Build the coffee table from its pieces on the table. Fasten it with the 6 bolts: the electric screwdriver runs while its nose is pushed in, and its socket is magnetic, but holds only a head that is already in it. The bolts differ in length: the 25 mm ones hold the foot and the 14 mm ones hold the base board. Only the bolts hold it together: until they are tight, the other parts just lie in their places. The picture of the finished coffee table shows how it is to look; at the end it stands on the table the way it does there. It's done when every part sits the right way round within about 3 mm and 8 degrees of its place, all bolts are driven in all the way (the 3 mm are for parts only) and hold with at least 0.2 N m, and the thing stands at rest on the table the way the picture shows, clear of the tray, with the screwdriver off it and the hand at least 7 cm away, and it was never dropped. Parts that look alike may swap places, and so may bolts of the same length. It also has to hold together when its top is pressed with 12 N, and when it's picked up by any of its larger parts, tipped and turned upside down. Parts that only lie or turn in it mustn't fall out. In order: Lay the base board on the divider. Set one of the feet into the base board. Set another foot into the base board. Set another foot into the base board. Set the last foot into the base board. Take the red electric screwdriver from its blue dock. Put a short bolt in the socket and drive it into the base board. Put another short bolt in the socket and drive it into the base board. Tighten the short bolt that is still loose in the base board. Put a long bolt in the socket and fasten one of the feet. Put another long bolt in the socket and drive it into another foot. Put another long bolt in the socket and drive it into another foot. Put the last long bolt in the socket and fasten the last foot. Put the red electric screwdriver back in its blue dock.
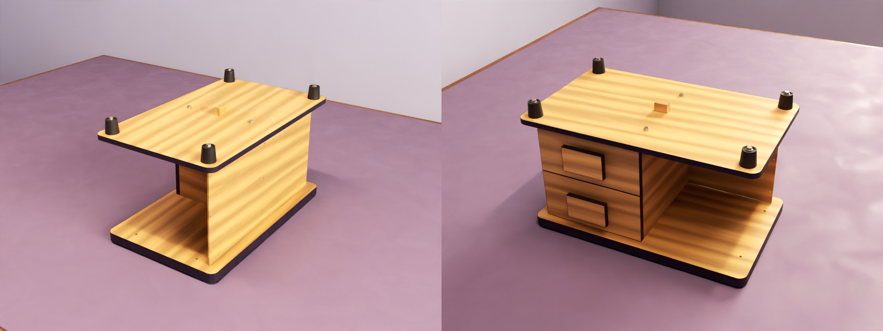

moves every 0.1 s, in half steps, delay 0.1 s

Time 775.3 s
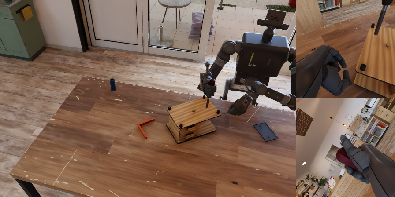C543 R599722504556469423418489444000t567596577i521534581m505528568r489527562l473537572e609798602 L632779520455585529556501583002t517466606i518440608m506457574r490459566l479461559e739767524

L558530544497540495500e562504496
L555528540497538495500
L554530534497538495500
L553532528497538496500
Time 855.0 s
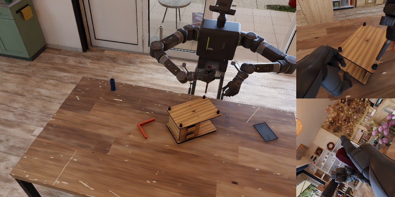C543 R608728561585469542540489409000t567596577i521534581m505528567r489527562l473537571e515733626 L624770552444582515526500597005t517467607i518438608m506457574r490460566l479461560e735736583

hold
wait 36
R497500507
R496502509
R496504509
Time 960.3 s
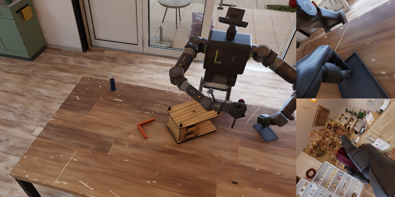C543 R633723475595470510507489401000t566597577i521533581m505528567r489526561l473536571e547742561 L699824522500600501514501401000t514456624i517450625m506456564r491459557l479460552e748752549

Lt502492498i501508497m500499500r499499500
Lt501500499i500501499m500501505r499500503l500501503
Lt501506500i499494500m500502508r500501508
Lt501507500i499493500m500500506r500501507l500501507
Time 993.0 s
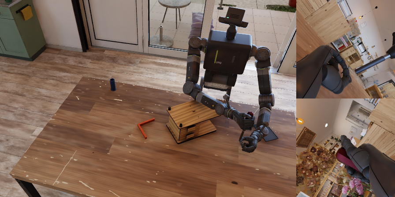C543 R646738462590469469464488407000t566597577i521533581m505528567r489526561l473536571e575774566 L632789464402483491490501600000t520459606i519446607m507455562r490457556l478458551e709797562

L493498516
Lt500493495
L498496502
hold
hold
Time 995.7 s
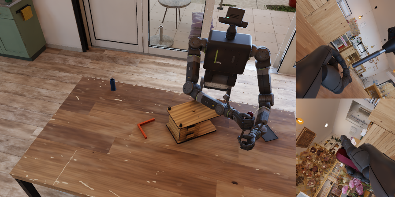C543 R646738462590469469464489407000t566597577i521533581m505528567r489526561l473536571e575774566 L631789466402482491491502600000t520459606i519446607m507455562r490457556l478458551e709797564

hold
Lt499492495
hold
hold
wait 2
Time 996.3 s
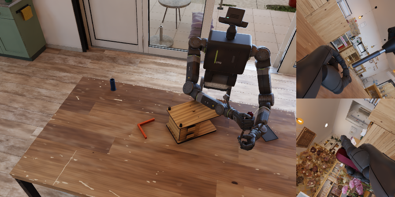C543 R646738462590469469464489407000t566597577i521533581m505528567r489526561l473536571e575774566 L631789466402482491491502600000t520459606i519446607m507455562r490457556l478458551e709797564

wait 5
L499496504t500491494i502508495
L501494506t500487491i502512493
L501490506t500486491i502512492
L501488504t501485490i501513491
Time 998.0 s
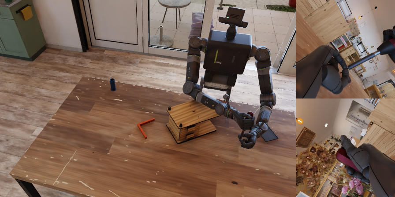C543 R646738462590470469464489407000t566597577i521533581m505528567r489526561l473536571e575774566 L632785467402483491491501600000t518458606i519446607m507455562r490457556l478458551e712796563

L496488503
L496488503
L496488503
L496488503
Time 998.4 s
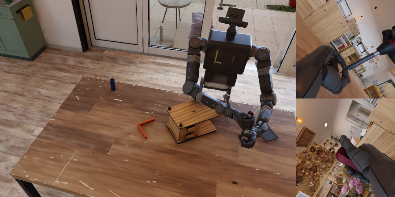C543 R646737462590470469465489407000t566597577i521533581m505528567r489526561l473536571e574773565 L631784467402482491490501600000t517458606i519446607m507455562r490457556l478458551e713796563

L496488503
hold
hold
hold
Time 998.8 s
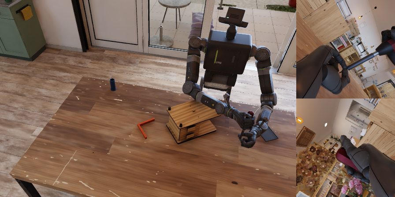C543 R646737462591471469465488407000t566597577i521533581m505528567r489526561l473536571e574773565 L631783467402482491491501600000t517458605i519446607m507455562r490457556l478458551e713796563

Lt504486491i503513491
Li503514491
hold
Li503513491
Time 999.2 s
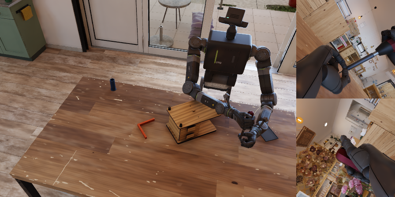C543 R646737462591471469465488407000t566597577i521533581m505528567r489526561l473536571e574773565 L631783467402482491491501600000t517458605i519446607m507455562r490457556l478458551e713796562

hold
Li503514491
hold
hold
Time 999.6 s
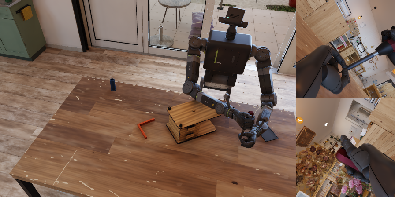C543 R646737462591471469465488407000t566597577i521533581m505528567r489526561l473536571e574773565 L631783466402482491491501600000t517458606i519446608m507455562r490457556l478458551e713796562

hold
Lt502491495i502509495
L498498502t500499499i500502499
Lt500501500i500499500
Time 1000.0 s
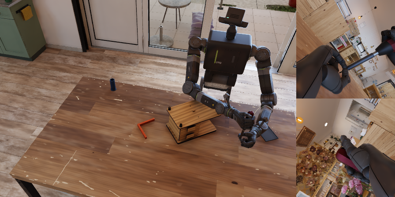C543 R646737462591471469465488407000t566597577i521533581m505528567r489526561l473536571e574773565 L631783466402482491491501600000t518458606i520446608m507455562r490457556l478458551e713796563

L498500502t499502500i499498500
Lt500503500i500498500
Lt500503500i499497500
L505496503t500507501i499494500m500501503r500502502l500501502
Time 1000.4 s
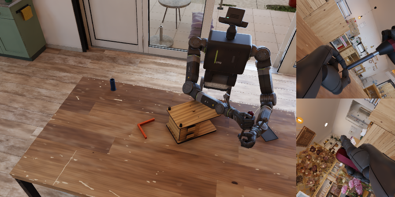C543 R646737462591471469465488407000t566596577i521533581m505528567r489526561l473536571e574773565 L631784466402482491491502600000t517460606i519444608m507455562r490457556l478458551e712796563

L517498505t500506500i499493500m500502507r500501504l500501503
L534498506m500502507r500503505l501502506
L547504509i500499500m500501507r500501506l501501504
L546502507t500501500i500501500m500500505r500500504l500500502
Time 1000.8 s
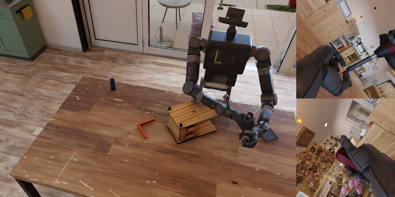C543 R646738462590470469464489407000t566596577i521533581m505528567r489526561l473536571e575774566 L638784467402482491490502600004t517467606i518437608m507457570r490460561l478460556e717796565

L525502505r500500504l500500502
Li500501500r500500502
Lm500500501r500500502
Ll500500502
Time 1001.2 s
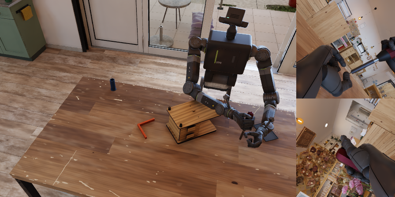C543 R646738462590469469464489407000t566596577i521533581m505528567r489526561l473536571e575774566 L641784467402482491491502600005t517467606i518438608m507457573r490460565l478460558e718796566

Lr500500501
Ll501500501
hold
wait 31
R495490505 L500490500499502496500
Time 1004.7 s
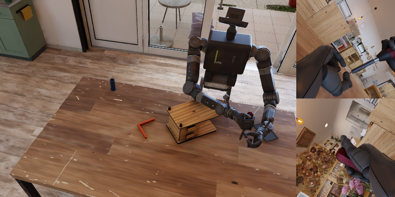C543 R646738462590469469464489407000t566596577i521533581m505528567r489526561l473536571e575774566 L641785467402482491491502600005t517467606i518438608m507457574r490460566l479460559e718796566

R489482506 L503482493500506492500
R475466509 L496474489499512486500
R458448513 L477470488500518478500
R444432517500502502500 L460470494500520471500e540422427
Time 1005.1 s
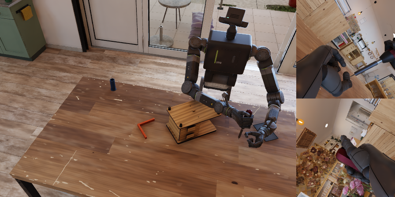C543 R641732463590469469464489407000t566596577i521533581m505528567r489526561l473536571e570772565 L639781466400492499499502600005t517467606i518438608m507457574r490460566l479460559e724788558

R433422520 L449472500500522469500
R429422520 L444478503498522470500
R425420521 L440480504496522470500
R424426519500502500500 L438480506496522470500
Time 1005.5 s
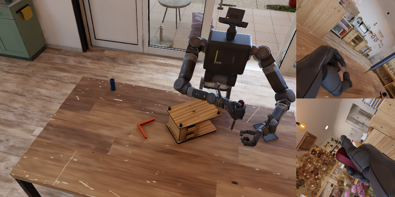C543 R625715467590470468463489408000t566596577i521533581m505528567r489526561l473536571e555765566 L626777466403516517517502599005t517467606i518438608m507457574r490460566l479460559e727772544

R420428520500504500500 L434480507494522471500e474428440
R421434522498504502500 L433480509492522471500
R417438525498504502500 L431482512492522471500
R414446527500506500500 L431484514492522471500
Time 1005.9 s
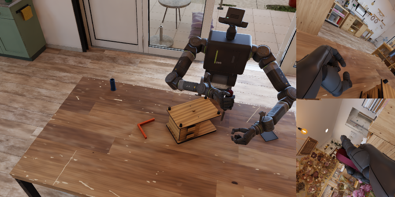C543 R610704471589470465460489409000t566596577i521533581m505528567r489526561l473536571e540755569 L615775468410534529531502595005t517467606i518438608m507457574r490460566l479460559e720759532

R410452528500506500500e430454536 L427484514490522471500
R405462527500508502500 L427484514488522472500
R402474528500510502500 L425484515486522472500
R403492527500512500500e447488551 L427484514484522473500
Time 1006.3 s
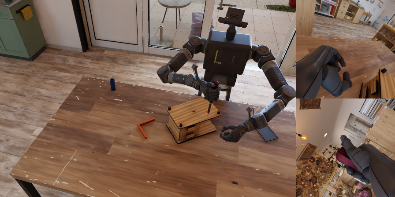C543 R590697476586470460455489411000t566596577i521533581m505528567r489526561l473536571e527748578 L600773471425553539546501589005t517467606i518438608m507457574r490460566l479460559e706750525

R405506527498516500500 L425484515485522474500
R409524526498518502500 L425486515485522474500
R415538525500522502500e480544553 L425486515483522475500
R427554523500526502500 L427486514481520477500
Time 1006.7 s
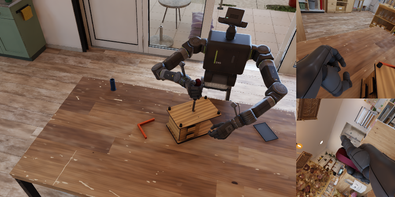C543 R568703481579470447442489420000t566596577i521533581m505528567r489526561l473536571e520754589 L583771474445572543562501578005t517467606i518438608m507457574r490460566l479460559e687741522

R438568518500530500500 L430486516482520479500
R456574513500532500500 L442490516484518483500
R473570509500534500500e566606515 L460492512489512488500
R491564506500534500500 L481496506493506493500
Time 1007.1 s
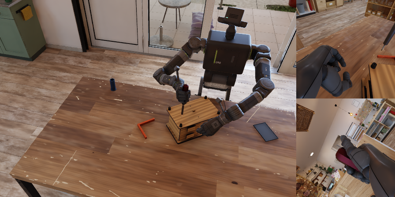C543 R558718483565470430425489435000t566596577i521533581m505528567r489526561l473536571e528774596 L572770476458581541571500571005t517467606i518438608m507457574r490460566l479460559e669735524

R500556502500528500500 L495496503
R504544499500518500500
R504534501500510500500 L502498502500500500500
R502520502e516516507
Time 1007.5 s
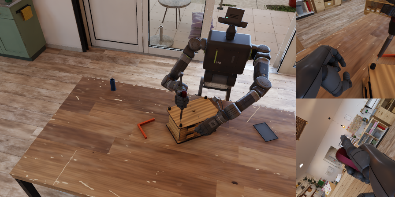C543 R557727483556470423418489445000t566597577i521533581m505528567r489526561l473536571e541787597 L572770476459582540571501570005t517467606i518438608m507457574r490460566l479460559e667735525

R504508501
L503496504
hold
hold
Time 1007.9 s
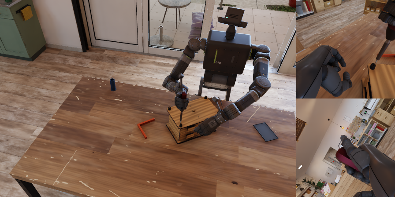C543 R557728483556470423417489445000t566597577i521533581m505528567r489526561l473536571e542788598 L572770476459582540571501570005t517467606i518438608m507457574r490460566l479460559e667735525

hold
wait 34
R506498501
R510500498
R510504498
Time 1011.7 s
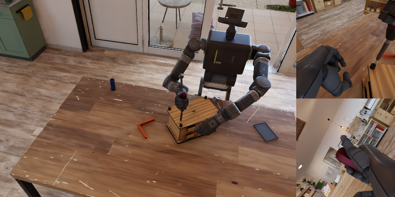C543 R558729482556470423418489445000t566597577i521533581m505528567r489526561l473536571e542788597 L572770476459582540571501570005t517467606i518438608m507457574r490460566l479460559e667735525

R506504499
R502502502
R500500502
R502502502
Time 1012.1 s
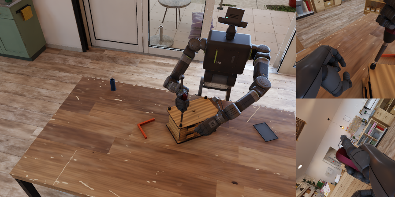C543 R558730482556470423418489445000t566597577i521533581m505528567r489526561l473536571e543789598 L572770476459582540571501570005t517467606i518438608m507457574r490460566l479460559e667735525

R502504502
R503506504
R504496501
hold
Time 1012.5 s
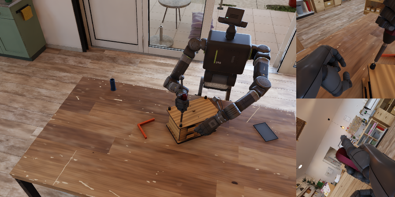C543 R558730482556470423418489445000t566596577i521533581m505528567r489526561l473536571e543789598 L572770476459582540571501570005t517467606i518438608m507457574r490460566l479460559e667735525

hold
hold
hold
hold
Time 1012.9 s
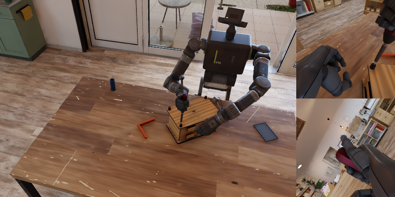C543 R558730482556470423418489445000t566596577i521533581m505528567r489526561l473536571e543789598 L572770476459582540571501570005t517467606i518438608m507457574r490460566l479460559e667735525

hold
hold
hold
hold
R504494501
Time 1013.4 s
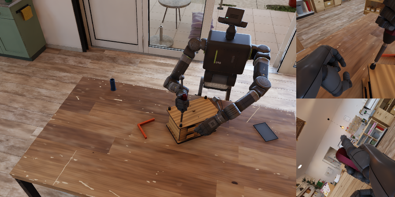C543 R558730482556470423418489445000t566596577i521533581m505528567r489526561l473536571e543789598 L572770476459582540571501570005t517467606i518438608m507457574r490460566l479460559e667735525

R504492501
R504490501
hold
R505492503
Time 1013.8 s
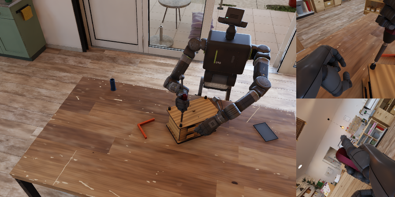C543 R559730482556470423418489445000t566596577i521533581m505528567r489526561l473536571e543789597 L572770476459582540571501570005t517467606i518438608m507457574r490460566l479460559e667735525

hold
R502494502
hold
hold
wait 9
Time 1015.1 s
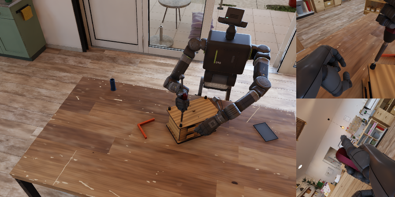C543 R559729482556470423418489445000t566596577i521533581m505528567r489526561l473536571e543789597 L572770476459582540571501570005t517467606i518438608m507457574r490460566l479460559e667735525

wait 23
R505498503
R505500503
R504502501
R502502502
R502504502
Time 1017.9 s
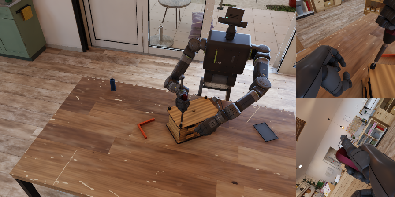C543 R559730482556470423418489445000t566596577i521533581m505528567r489526561l473536571e544789597 L572770476459582540571501570005t517467606i518438608m507457574r490460566l479460559e667735525

R502504502
R502504502
R500504502
R501504504
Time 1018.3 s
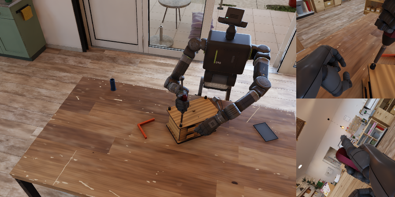C543 R558732482556470423418489445000t566596577i521533581m505528567r489526561l473536571e544790598 L572770476459582540571501570005t517467606i518438608m507457574r490460566l479460559e667735525

R501504504
R502504502
R502504502
R502504502
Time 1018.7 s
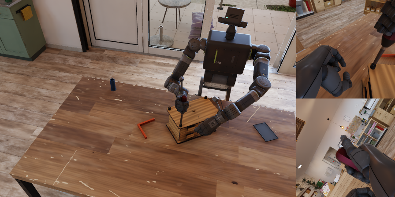C543 R558734482556470423418489445000t566596577i521533581m505528567r489526561l473536571e545791599 L572770476459582540571501570005t517467606i518438608m507457574r490460566l479460559e667735525

R502504502
R502504502
R502504502
R502504500
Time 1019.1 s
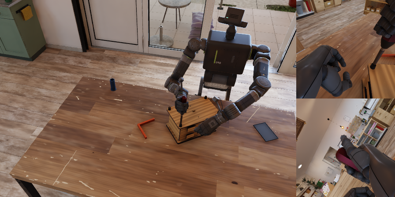C543 R558735482556470423418489445000t566596577i521533581m505528567r489526561l473536571e545791600 L572770476459582540571501570005t517467606i518438608m507457574r490460566l479460559e667735525

R502496500
hold
hold
hold
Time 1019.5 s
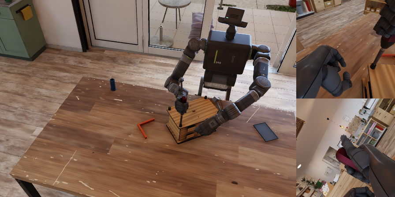C543 R558735482556470423418489445000t566597577i521533581m505528567r489526561l473536571e545791599 L572771476459582540571501570005t517467606i518438608m507457574r490460566l479460559e667735525

hold
hold
hold
hold
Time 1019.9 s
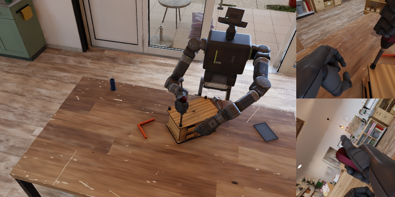C543 R558735482556470423417489445000t566597577i521533581m505528567r489526561l473536571e545791599 L572770476459582540571501570005t517467606i518438608m507457574r490460566l479460559e667735525

hold
hold
hold
hold
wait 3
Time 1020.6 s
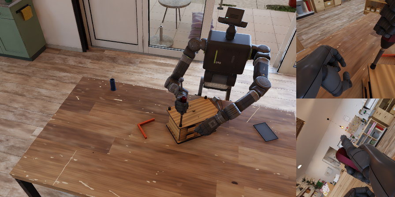C543 R558735482556470423417489445000t566597577i521533581m505528567r489526561l473536571e545791599 L572770476459582540571501570005t517467606i518438608m507457574r490460566l479460559e667735525

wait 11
R502498502
R500502502
R500508502
R500512500
